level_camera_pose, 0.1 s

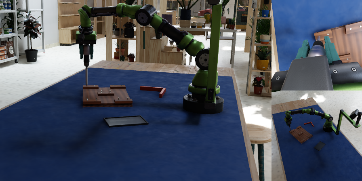R -234 260 1793, -2 96 28, 100 0 6, 37. Camera 434, 1 23 97, 100 -2 0
R441565698498596528600500506037

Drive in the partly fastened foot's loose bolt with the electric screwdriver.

R441566698498596528600501506000
